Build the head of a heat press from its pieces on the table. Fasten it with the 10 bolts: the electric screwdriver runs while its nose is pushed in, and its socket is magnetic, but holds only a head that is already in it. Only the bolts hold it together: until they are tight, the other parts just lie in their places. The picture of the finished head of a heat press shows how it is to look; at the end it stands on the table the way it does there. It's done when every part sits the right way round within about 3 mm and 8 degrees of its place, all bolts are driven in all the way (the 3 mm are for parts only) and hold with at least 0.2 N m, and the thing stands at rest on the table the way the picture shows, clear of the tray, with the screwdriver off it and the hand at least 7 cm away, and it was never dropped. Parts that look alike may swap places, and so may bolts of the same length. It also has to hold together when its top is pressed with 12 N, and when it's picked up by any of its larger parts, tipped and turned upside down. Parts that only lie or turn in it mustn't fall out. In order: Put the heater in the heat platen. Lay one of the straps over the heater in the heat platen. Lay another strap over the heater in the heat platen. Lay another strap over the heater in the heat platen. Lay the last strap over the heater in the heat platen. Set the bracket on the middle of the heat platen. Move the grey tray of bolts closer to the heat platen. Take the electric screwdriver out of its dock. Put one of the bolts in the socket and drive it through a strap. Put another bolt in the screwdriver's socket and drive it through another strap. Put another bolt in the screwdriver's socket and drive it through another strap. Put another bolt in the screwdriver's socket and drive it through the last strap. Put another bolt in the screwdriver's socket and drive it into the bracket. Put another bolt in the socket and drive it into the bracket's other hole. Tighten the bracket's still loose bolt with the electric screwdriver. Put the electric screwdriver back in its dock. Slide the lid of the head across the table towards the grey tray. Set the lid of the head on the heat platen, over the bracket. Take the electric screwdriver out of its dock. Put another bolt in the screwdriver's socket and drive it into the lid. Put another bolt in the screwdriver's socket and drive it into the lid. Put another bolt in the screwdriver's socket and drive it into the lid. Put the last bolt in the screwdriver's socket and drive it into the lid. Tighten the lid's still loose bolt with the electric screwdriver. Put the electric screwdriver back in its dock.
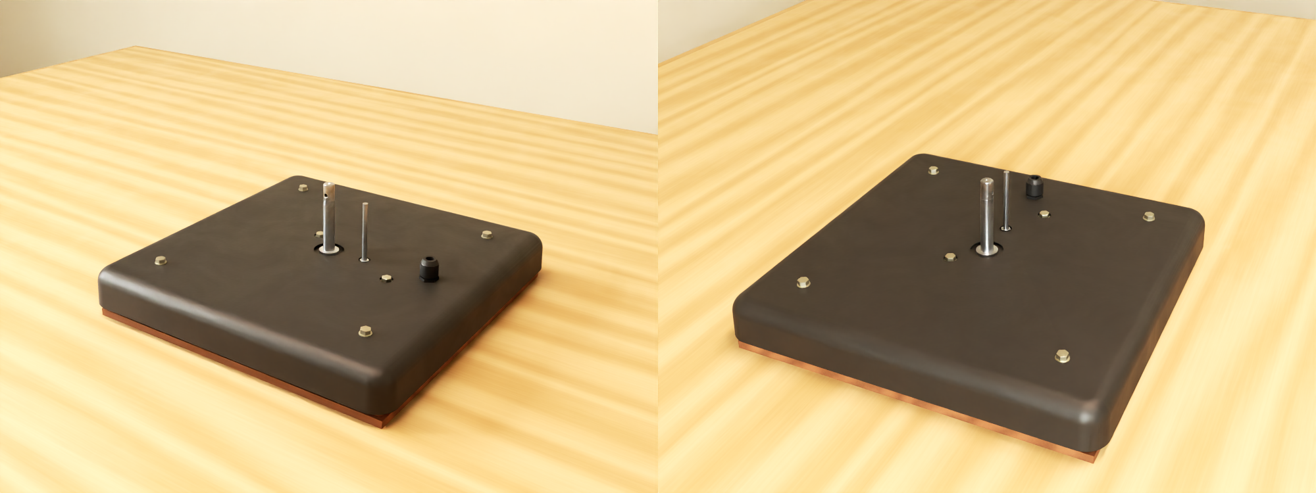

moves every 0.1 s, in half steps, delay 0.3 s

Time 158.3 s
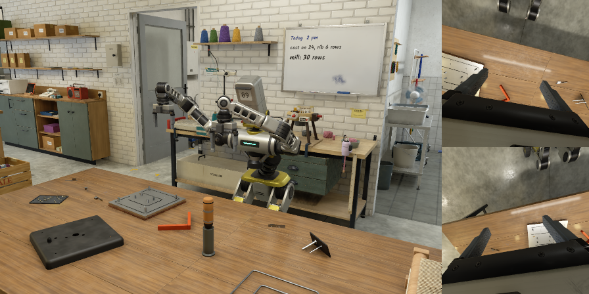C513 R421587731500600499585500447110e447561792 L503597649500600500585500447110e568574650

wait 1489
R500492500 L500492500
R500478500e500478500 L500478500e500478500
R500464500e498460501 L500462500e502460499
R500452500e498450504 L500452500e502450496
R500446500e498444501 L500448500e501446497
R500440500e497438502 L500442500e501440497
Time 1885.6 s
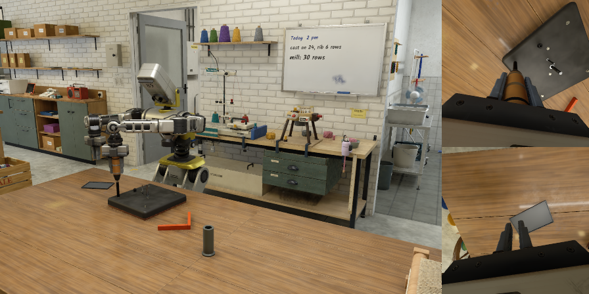C513 R327631726500600500592500462014e300589791 L379623640499600500600501502035e449571659

hold
hold
L499508498
hold
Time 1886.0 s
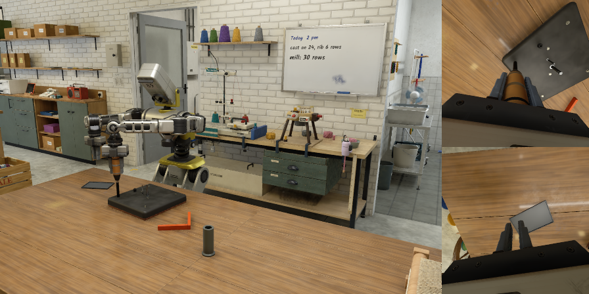C513 R327631726500600500592500462014e300589791 L379623640500600500600500502035e449571659

hold
hold
hold
hold
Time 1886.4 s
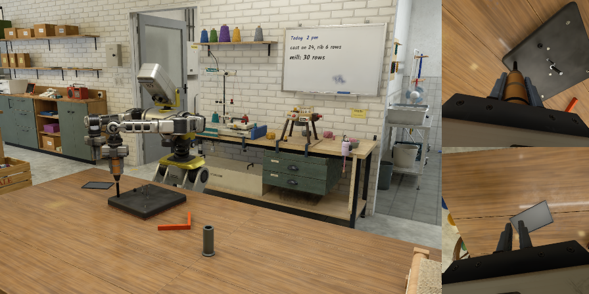C513 R327631726500600500592500462014e300589791 L379623640500600500600500502035e449571659

hold
hold
hold
hold
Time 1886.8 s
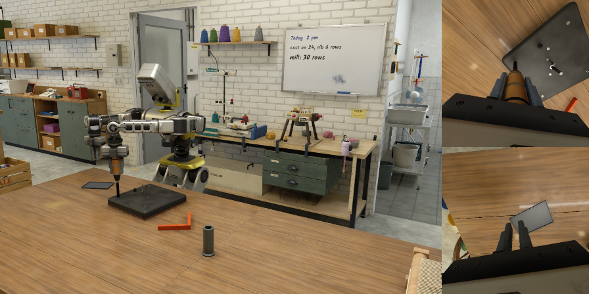C513 R327631726500600500592500462014e300589791 L379623640500600500600500502035e449571659

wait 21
L499500498
L499486498
L505472496
L513456490
L535460475
L561480456
L577494442e558496491
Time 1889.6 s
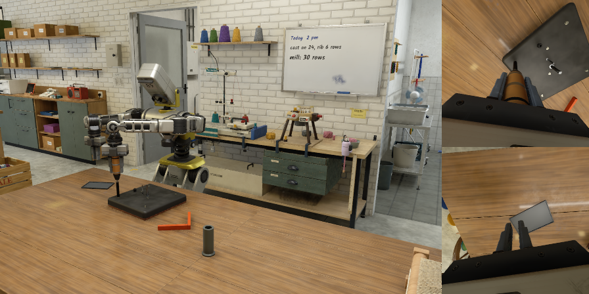C513 R326631725500600500592500462014e300589791 L380621639500600501600500501035e449570659

L578496440
L578496440
L580500439
L578500440
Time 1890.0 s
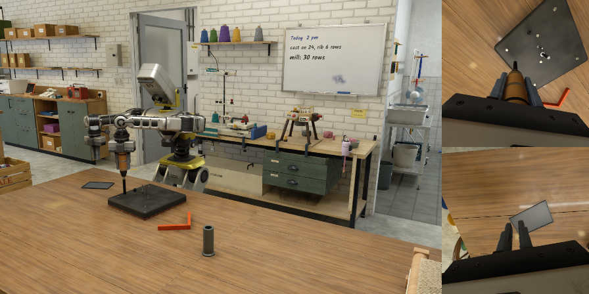C513 R326631725500600500592500462014e300589791 L392616631499600500600501501035e459568658

L573496444e531498501
Re500494500 L553504458
L527520478
L510522493
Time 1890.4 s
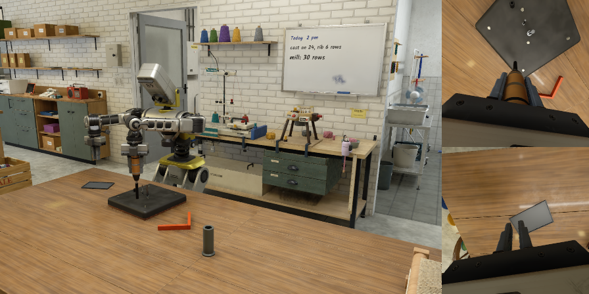C513 R326631725500600500592500462014e300589791 L409616617499600500600501501035e469570657

L502510499
hold
hold
L500498500
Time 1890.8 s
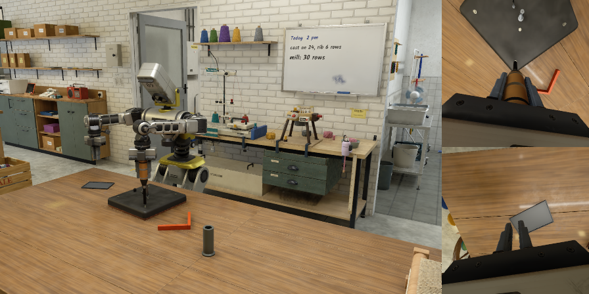C513 R326631725500600500592500462014e300588791 L417619611499600500600501501035e473570657

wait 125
L500500500
L500502500
L500504500
L502504499
L503504501
L501504502
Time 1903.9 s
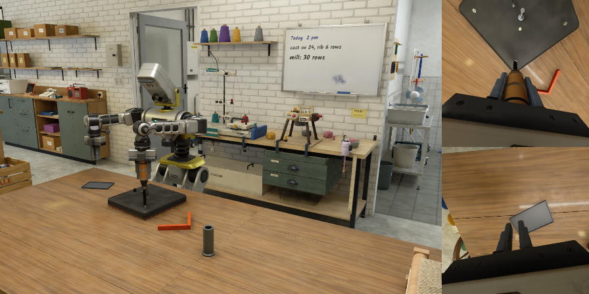C513 R326631725500600500592500462014e300588791 L417620611499600500600501501035e472570657

L500504500
L502504499
L502508499
L502510499
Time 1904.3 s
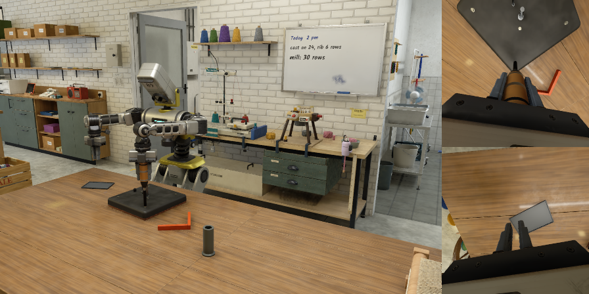C513 R326631725500600500592500462014e300588791 L417621611499600500600501501035e473571657

L502512499
L502514499
hold
L502512499
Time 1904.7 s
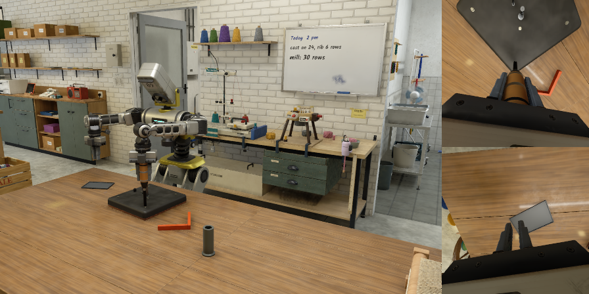C513 R326631726500600500592500462014e300588791 L417622611499600500600501501035e473571657

hold
L500508500
L500510500
hold
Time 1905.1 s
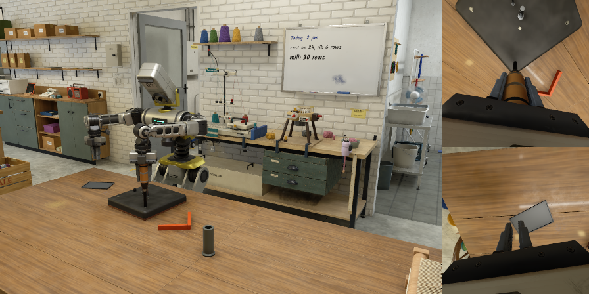C513 R326631725500600500592500462014e300588791 L417623611499600500600501501035e473572657

hold
hold
hold
L502508499
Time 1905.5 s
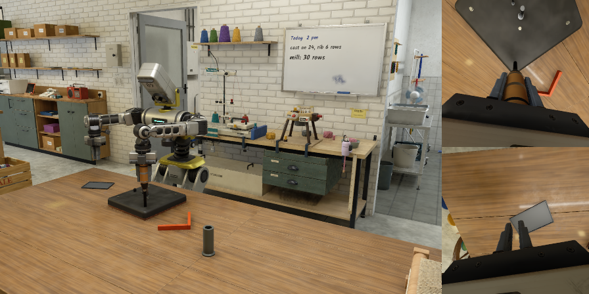C513 R326631726500600500592500462014e300588791 L417623611499600500600501502035e473572657

hold
L502510499
hold
hold
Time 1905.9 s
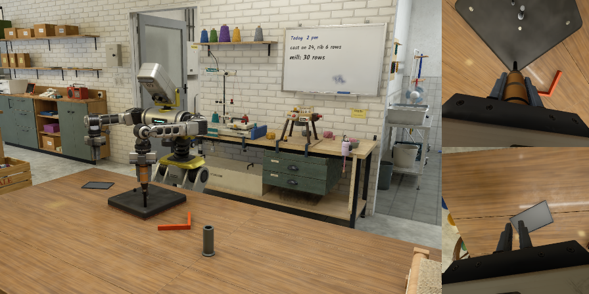C513 R326631726500600500592500462014e300588791 L417623611499600500600501501035e473572657

hold
hold
hold
hold
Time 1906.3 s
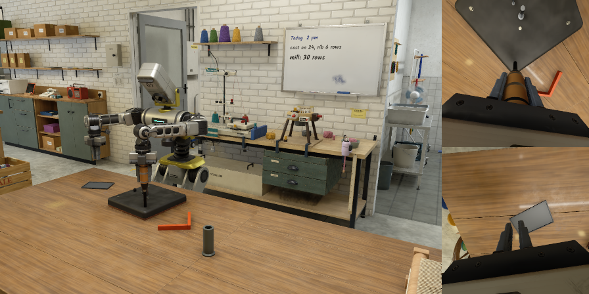C513 R326631726500600500592500462014e300588791 L417623611499600500600501502035e473572657

hold
hold
hold
hold
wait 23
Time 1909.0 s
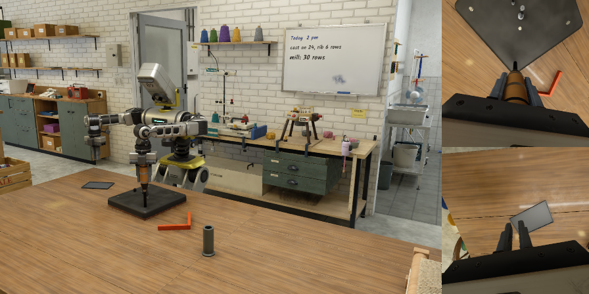C513 R326631726500600500592500462014e300588791 L417623611499600500600501501035e473572657

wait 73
L501498502
L501486502
L502474504
L503456507
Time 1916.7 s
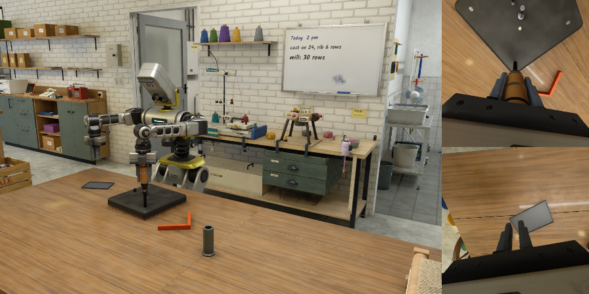C513 R326631726500600500592500462014e300588791 L417623611499600500600501501035e473572657

L506454532500504500500
L513464560500510500500
L518468577500512500500
L519470584502512499500
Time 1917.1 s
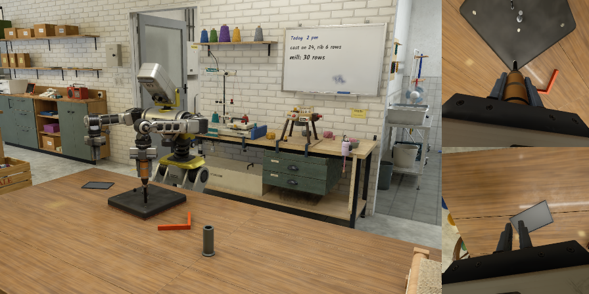C513 R326631725500600500592500462014e300588791 L418617613499600500600501501035e474570657

L518470586502512499500e546486514
L517472589502512499500
L517472589500510500500
L518474586500510500500
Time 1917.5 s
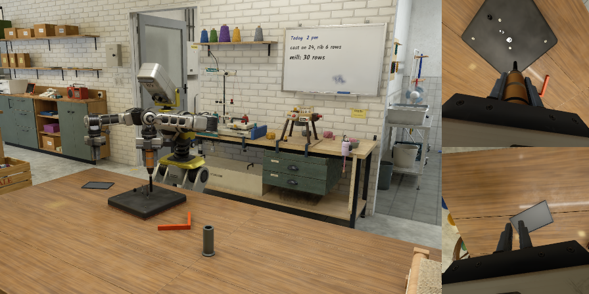C513 R326631725500600500592500462014e300588791 L421610630500600500600500492035e485568659

L518476582502512499500
L518476576502512499500
L513480562502508499500
L509486544502506499500
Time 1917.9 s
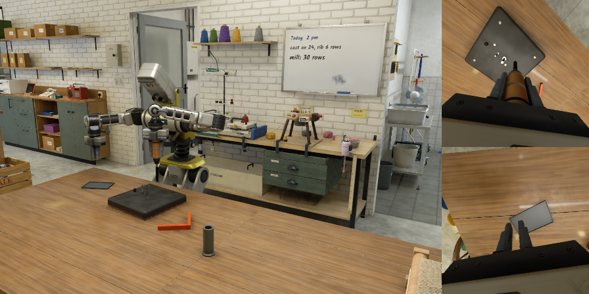C513 R326631725500600500592500462014e300588791 L425605647499600499599500485035e494566662

L506492523
L502496508
hold
hold
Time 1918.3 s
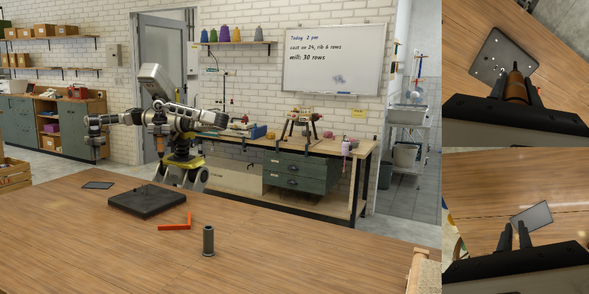C513 R326631725500600500592500462014e300588791 L428601660500600500598500478035e497565664

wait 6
R499500503 B500500497
R498500505500502500500 L496498500 B500500491
R494500511500504500500 L487498501500504500500e490490498 B499500485
R493500517500504500500 L480498501500506500500 B498500479
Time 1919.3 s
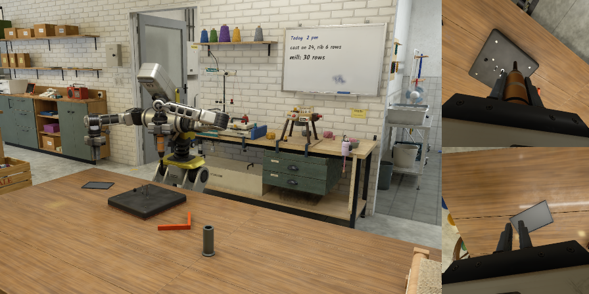C513 R326631725500600500592500462014e300588791 L428601661500600501597500478035e498565664

R493500521500506500500 L479496502498506501500 B498500472
R493500522500506500500 L479498502498506501500 B498500465
R493500520500506500500 L479498503500504500500 B498500460
R493500520500506500500 L479498503500504500500 B498500454
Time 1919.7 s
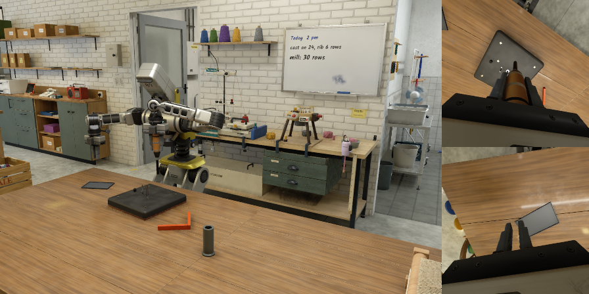C513 R324631731500600500590500457014e301588800 L423601661500600501596500473035e491564661

R494500520500506500500 L482498505500506500500 B497500449
R496500519500504500500 L482498505500506500500 B497500444
R499500518500504500500 L482496506500504500500 B497500439
R498500517500504500500 L484498506500504500500 B497501435
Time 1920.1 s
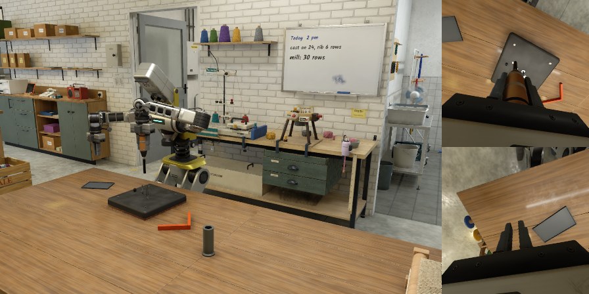C513 R319631751500600500581500441014e307587821 L404601665500600500590500456035e473563654

R501500516500504500500 L487498506500504500500 B496501431
R503500514500504500500 L490498507499504501500 B496500428
R501500514 L489498509499504501500 B496500425
R500500513500502500500 L489498507 B496500422
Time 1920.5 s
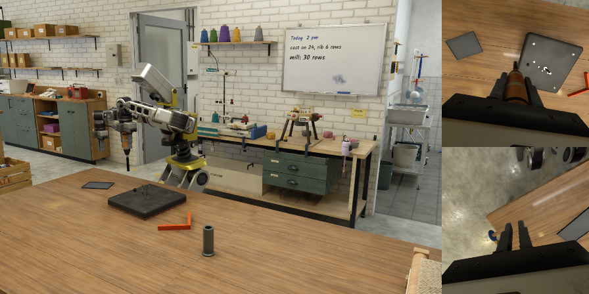C513 R318631777500600500566500425014e322586848 L381601674501600500578500437035e447562649

R503500510500504500500 L492496504500502500500 B495500420
R503500507 L494496506 B495500419
R503500506 L497498505500502500500 B495501418
L498498504 B496501418
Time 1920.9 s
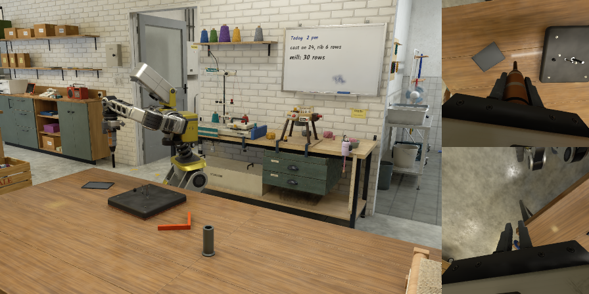C513 R324631806500600500545500411014e346585874 L359601690500600500559500419035e417562650

R501500503 L499498502 B496500418
B496500418
B495500419
R500498498 L502498498 B495500421
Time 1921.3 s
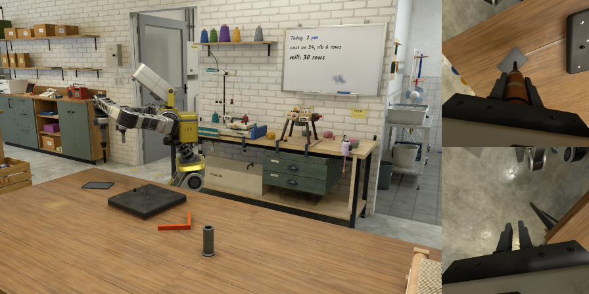C513 R339631833500600500519500402014e378585894 L342601713500600500536500407035e387562659

R498500496 L503498494 B496501423
R494500496 L502498492500498500500 B496501426
R494500494500498500500 L502498490 B496500429
R494500494 L503498492500498500500 B496500432
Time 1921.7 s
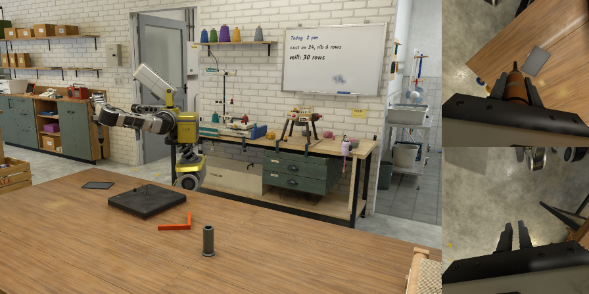C513 R359631855500600500494500400014e411585904 L331601738500600500511500401035e361562674

R491500495500496500500 L503496492500496502500 B497500436
R488500492 L502498487 B497500441
R486500491500496500500 L501498485500496500500 B497500446
R485500492500496500500 L501498483 B497500451
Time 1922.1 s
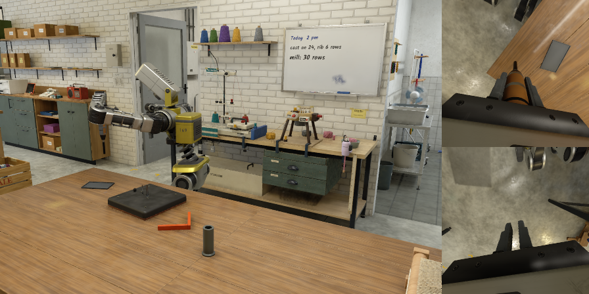C513 R379631869499600500473500404014e440585905 L327601760500600500490500400035e343562691

R485500492500496500500 L500498481500496500500 B498500456
R485500493500496500500 L499498481500494500500 B498500462
R484500492500494500500 L499498481500494500500 B498500468
R482500493500494500500 L500498480500496500500 B499500475
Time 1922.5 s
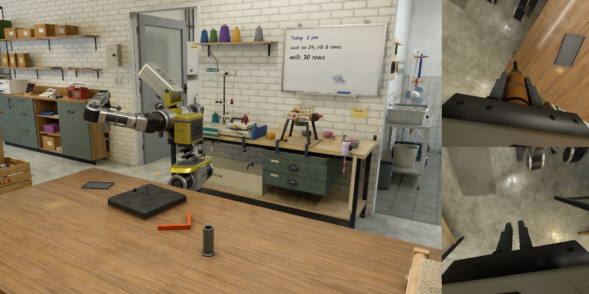C513 R394631875500600500460500408014e460586903 L328601775500600500476500403035e333563705

R481500493500496500500 L499498478500496500500 B499500481
R480500492502494499500 L498498479500494500500 B499500487
R480498492502494499500 L500498478500494500500 B499500493
R478498493500494500500 L500498478500494500500 B498500500
